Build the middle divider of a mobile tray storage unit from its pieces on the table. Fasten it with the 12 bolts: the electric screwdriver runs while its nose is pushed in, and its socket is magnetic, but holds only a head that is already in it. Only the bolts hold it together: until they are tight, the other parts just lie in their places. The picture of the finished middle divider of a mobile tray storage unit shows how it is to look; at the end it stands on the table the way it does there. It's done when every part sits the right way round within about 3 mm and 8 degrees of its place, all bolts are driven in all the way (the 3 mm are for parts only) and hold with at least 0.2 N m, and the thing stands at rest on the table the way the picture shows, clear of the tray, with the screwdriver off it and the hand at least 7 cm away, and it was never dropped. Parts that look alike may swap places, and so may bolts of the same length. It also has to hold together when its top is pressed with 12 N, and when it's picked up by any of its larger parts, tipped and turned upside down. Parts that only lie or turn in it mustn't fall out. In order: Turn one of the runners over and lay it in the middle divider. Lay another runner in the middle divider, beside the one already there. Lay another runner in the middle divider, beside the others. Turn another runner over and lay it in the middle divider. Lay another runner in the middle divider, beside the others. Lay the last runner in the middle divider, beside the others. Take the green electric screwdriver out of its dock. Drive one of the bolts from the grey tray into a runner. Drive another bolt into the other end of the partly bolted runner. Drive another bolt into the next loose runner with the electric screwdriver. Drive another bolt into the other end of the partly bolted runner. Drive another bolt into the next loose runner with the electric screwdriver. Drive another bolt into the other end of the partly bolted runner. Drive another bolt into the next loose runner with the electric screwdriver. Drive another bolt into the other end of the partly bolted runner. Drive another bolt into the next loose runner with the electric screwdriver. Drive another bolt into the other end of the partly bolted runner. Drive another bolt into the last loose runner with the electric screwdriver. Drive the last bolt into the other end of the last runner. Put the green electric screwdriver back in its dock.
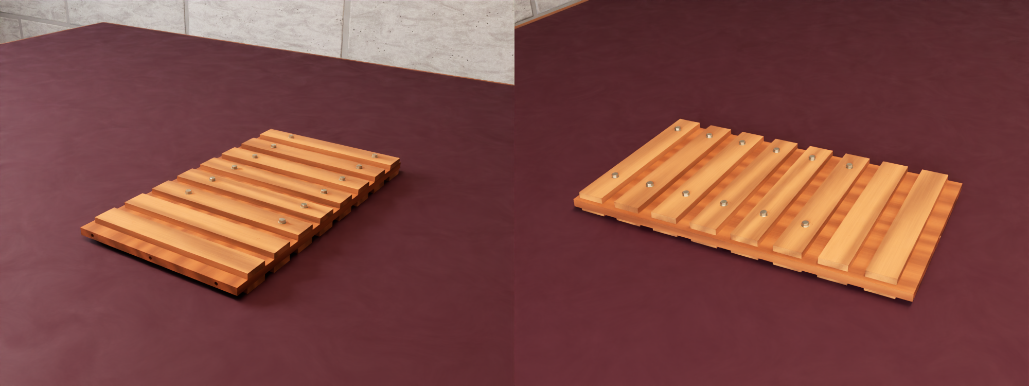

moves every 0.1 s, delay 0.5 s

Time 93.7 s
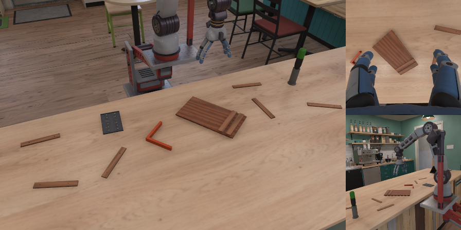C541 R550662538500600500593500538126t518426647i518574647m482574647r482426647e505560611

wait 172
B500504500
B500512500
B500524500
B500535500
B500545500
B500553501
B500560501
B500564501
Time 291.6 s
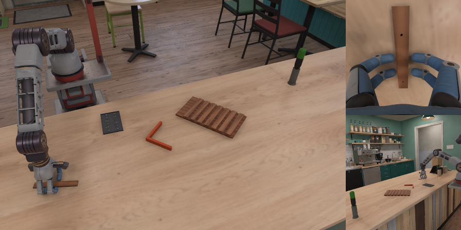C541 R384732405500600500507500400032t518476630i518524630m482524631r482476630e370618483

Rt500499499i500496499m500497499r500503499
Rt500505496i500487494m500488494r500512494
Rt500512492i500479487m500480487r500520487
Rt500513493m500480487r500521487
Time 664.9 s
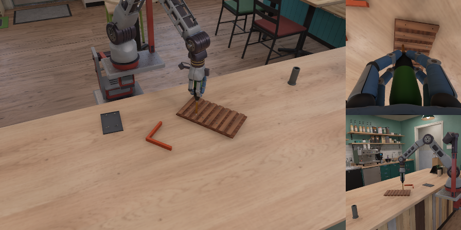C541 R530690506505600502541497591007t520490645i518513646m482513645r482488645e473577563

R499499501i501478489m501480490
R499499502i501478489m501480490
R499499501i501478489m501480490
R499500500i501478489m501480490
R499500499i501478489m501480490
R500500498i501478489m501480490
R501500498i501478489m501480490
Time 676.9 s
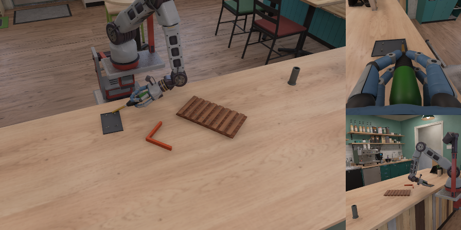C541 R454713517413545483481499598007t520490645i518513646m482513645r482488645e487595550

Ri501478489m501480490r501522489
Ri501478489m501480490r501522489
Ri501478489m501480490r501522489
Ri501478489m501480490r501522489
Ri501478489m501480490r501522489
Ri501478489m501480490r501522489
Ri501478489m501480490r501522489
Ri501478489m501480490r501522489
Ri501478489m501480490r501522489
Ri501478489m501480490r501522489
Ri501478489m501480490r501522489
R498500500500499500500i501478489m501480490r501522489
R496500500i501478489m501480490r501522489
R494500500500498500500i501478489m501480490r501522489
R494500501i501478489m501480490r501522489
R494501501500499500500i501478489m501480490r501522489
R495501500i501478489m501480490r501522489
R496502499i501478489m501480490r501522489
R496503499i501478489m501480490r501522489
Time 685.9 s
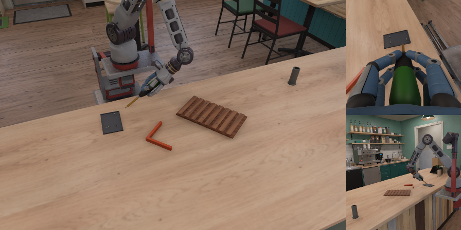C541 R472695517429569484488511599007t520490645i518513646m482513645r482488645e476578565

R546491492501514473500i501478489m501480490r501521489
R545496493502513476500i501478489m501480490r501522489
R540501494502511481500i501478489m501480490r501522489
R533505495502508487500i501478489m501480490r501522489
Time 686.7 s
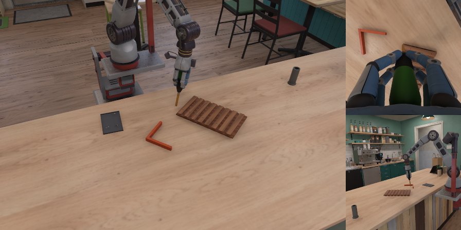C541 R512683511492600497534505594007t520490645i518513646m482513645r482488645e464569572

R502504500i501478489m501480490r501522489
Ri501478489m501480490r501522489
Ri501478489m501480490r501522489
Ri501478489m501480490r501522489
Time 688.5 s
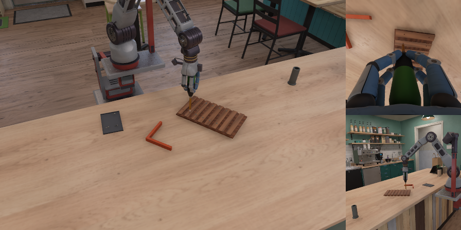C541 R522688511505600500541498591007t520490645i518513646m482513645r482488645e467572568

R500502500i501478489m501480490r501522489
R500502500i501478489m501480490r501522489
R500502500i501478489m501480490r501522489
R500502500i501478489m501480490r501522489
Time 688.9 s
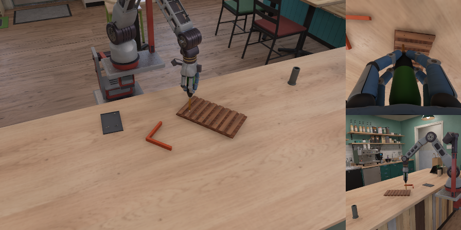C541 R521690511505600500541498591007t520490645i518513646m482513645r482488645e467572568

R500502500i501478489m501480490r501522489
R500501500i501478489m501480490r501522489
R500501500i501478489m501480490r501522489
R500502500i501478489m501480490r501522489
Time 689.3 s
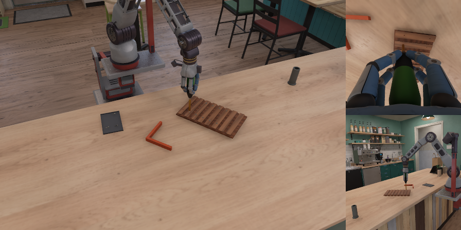C541 R522691511505600501541498591007t520490645i518513646m482513645r482488645e468573567

R500502500i501478489m501480490r501522489
R500499500i501478489m501480490r501522489
Ri501478489m501480490r501522489
Ri501478489m501480490r501522489
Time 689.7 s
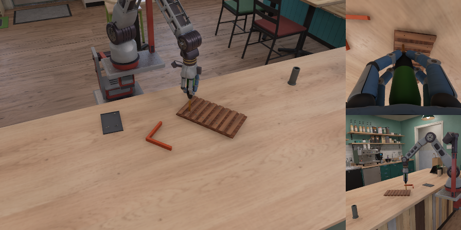C541 R522692511505600501541498591007t520490645i518513646m482513645r482488645e468573567

Ri501478489m501480490r501522489
Ri501478489m501480490r501522489
Ri501478489m501480490r501522489
Ri501478489m501480490r501522489
R500500500i501478489m501480490r501522489
R500501500i501478489m501480490r501522489
R500503500i501478489m501480490r501522489
Ri501478489m501480490r501522489
R499503500i501478489m501480490r501522489
R499503500i501478489m501480490r501522489
Ri501478489m501480490r501522489
R500504501i501478489m501480490r501522489
Ri501478489m501480490r501522489
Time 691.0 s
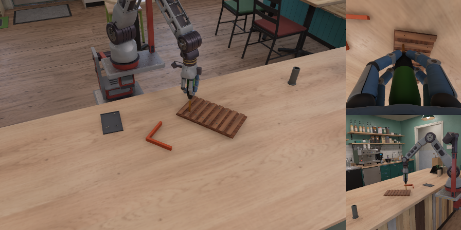C541 R522693511505600500541498591007t520490645i518513646m482513645r482488645e468573566

Ri501478489m501480490r501522489
Ri501478489m501480490r501522489
R500504500i501478489m501480490r501522489
Ri501478489m501480490r501522489
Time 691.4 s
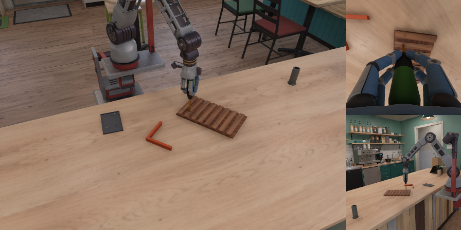C541 R521693511505600500541497591007t520490645i518513646m482513645r482488645e468573566

Ri501478489m501480490r501522489
Ri501478489m501480490r501522489
Ri501478489m501480490r501522489
R499504501i501478489m501480490r501522489
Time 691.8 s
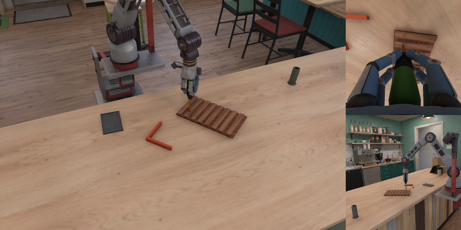C541 R522693511505600500541498591007t520490645i518513646m482512645r482488645e469573566

Ri501478489m501480490r501522489
Ri501478489m501480490r501522489
R500504500i501478489m501480490r501522489
Ri501478489m501480490r501522489
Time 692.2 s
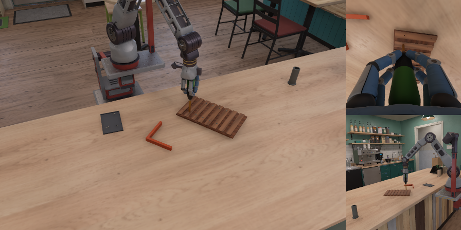C541 R522693511505600500541498591007t520490645i518513646m482512645r482488645e469574566

Ri501478489m501480490r501522489
R499504501i501478489m501480490r501522489
Ri501478489m501480490r501522489
Ri501478489m501480490r501522489
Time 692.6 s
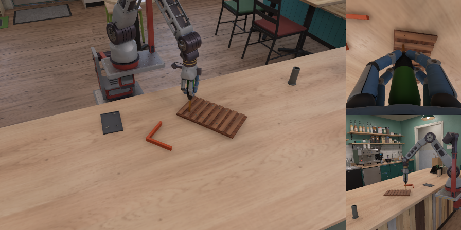C541 R522693511505600500541498591007t520490645i518513646m482512645r482488645e469574566

Ri501478489
R500504500
hold
hold
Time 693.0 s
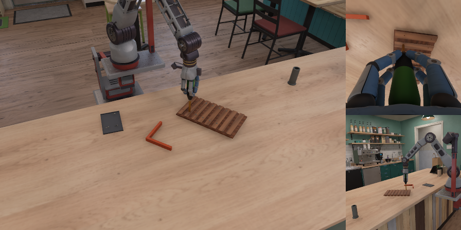C541 R522694511505600500541498591007t520490645i518513646m482512645r482488645e469574566

R499504501
hold
hold
hold
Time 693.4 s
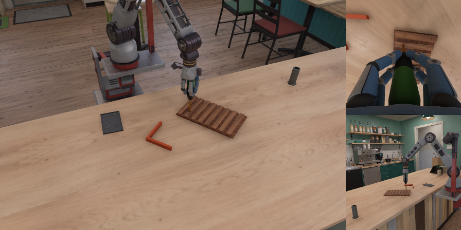C541 R522694511505600500541498591007t520490645i518513646m482512645r482488645e469574566

R500504500
hold
R499505501
R499504501
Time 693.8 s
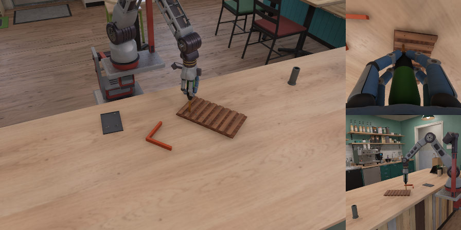C541 R522694511505600500541498591007t520490645i518513646m482512645r482488645e469574566

Rt498512494
hold
hold
R500505500
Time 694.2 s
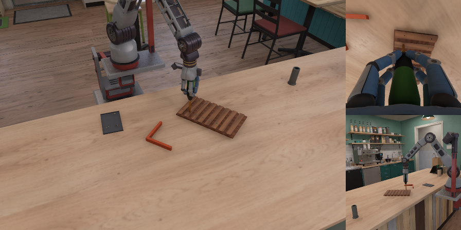C541 R522694511505600500541498591007t520490645i518513646m482512645r482488645e469574566

hold
hold
R499503501
hold
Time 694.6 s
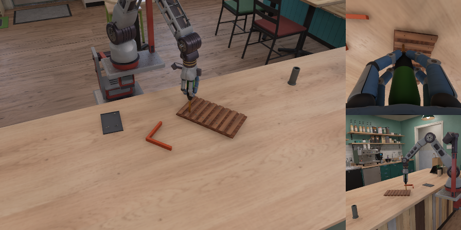C541 R522694511505600500541498591006t520490645i518513646m482512645r482488645e469574566

hold
hold
hold
hold
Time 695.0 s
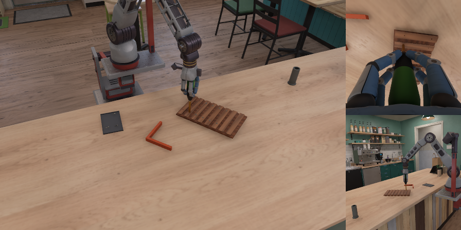C541 R522695511505600500541498591007t520490645i518513646m482513645r482489645e469574566

hold
hold
hold
hold
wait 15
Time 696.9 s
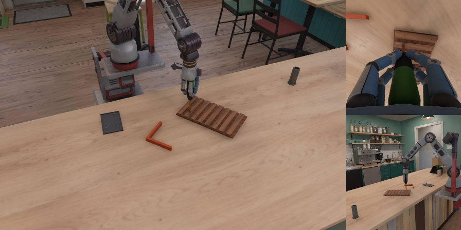C541 R522694511505600500541498591007t520490645i518513646m482513645r482488645e469574566

hold
hold
hold
hold
hold
hold
hold
hold
Ri501479490
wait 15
R500502501
R500498501
R503497502499500504500
R510500505497500510500
R518501508495500515500
R521502509494500517500
R522503508493500517500
R521504507493500516500
R518503507494500514500
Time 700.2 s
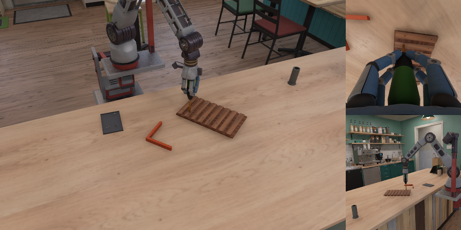C541 R523694512501600499541500591007t520490645i518513646m482513645r482489645e469574566

R514500505496500512500
R508495504497500508500
R500491502499499505500
R491488502500497503500
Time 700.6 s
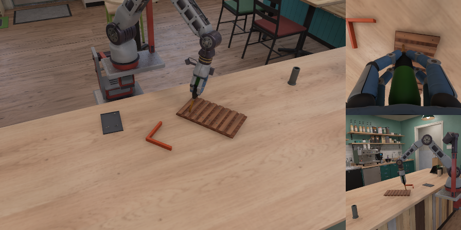C541 R530695515478597490539518590007t520490645i518513646m482513645r482489645e481579568

R482489503501496504500
R473492505501494507500
R466496506501492509500
R462500507502490511500
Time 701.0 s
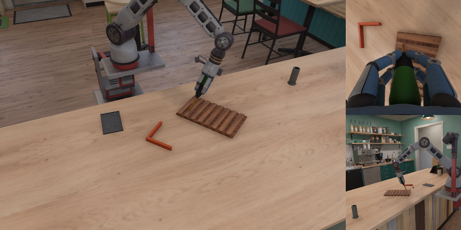C541 R535694517463592484535529589007t520490645i518513646m482513645r482489645e491586569

R461503507503489513500i501478489
R463506507503489515500
R464508507503489515500i501478489
R466511507504489515500
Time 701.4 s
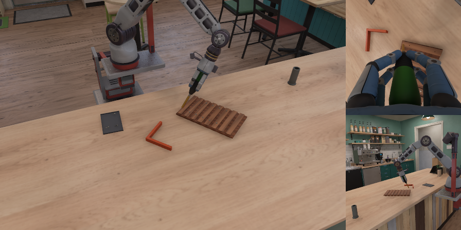C541 R526691518457589482526531592007t520490645i518513646m482513645r482489645e488582571

R466512507505490515500
R465513507505490515500
R464513507505490515500
R462514507506491515500r501522489
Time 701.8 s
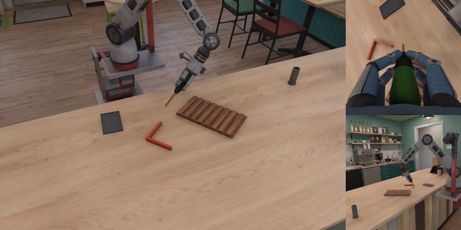C541 R509692521444580478505530595007t520490645i518513646m482513645r482489645e485579573

R459517506506492516500r501522489
R458518505506493515500r501522489
R460517505506494513500r501522489
R464516505505495510500r501522489
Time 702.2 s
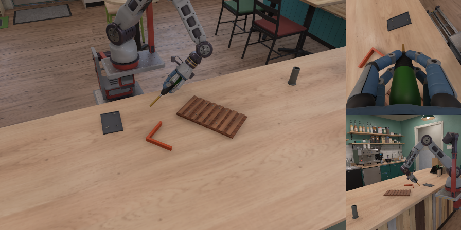C541 R494697523432568473484522596007t520490645i518513646m482513645r482489645e487581572

R470515504503496508500r501522489
R478512503502497505500i501478489r501522489
R486510502502499503500i501478489r501522489
R491508502501500502500r501522489
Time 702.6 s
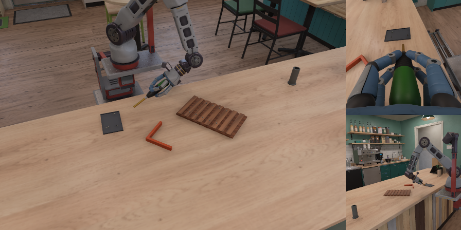C541 R476704525422554470469509595007t520490645i518513646m482513645r482489645e490585568

R495508501501500502500i501478489r501522489
R497505501i501478489r501522489
Ri501478489r501522489
Ri501478489r501522489
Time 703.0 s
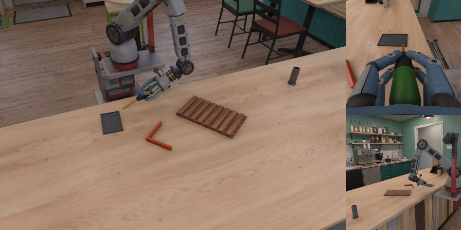C541 R464710527418547468464501593007t520490645i518513646m482513645r482489645e493590563

Rt498512495i501478489r501522489
Ri501478489r501522489
Ri501478489r501522489
Ri501478489r501522489
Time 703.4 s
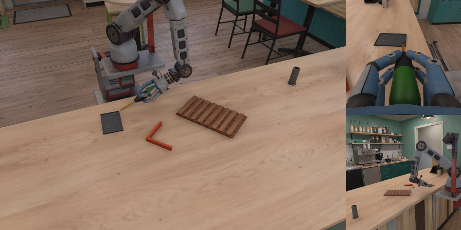C541 R462713527417546468464499593007t520490645i518513646m482513645r482488645e495593561

Ri501478489r501522489
Ri501478489r501522489
Ri501478489m501480491r501522489
Ri501478489m501480491r501522489
Ri501478489m501480491r501522489
Ri501478489m501480490
Ri501478489m501480490
Ri501478489m501480490
Ri501478489m501480490
Ri501478489m501480490
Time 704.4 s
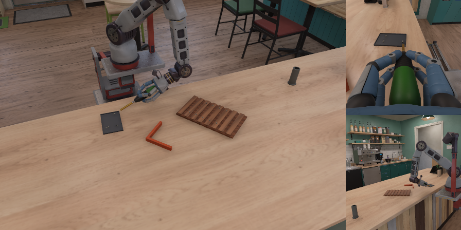C541 R462713527417546468464499593007t520490645i518513646m482513645r482488645e495593561

Ri501478489m501480490
Ri501478489m501480490
Ri501478489m501480490
R499499499i501478489m501480490
R497499499i501478489m501480490
R495500499500499499500i501478489m501480490
R495500498i501478489m501480490
R495500498i501478489m501480490
R495500498i501478489m501480490
R495501498i501478489m501480490
R496502498i501478489m501480490r501522489
R496503499i501478489m501480490r501522489
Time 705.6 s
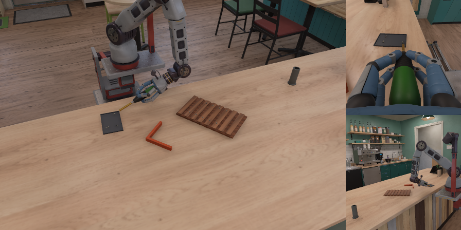C541 R461713526418546468463499593007t520490645i518513646m482513645r482488645e494593561

R497504499i501478489m501480490r501522489
R497503499i501478489m501480490r501522489
R496501498i501478489m501480490r501522489
R495499498i501478489m501480490r501522489
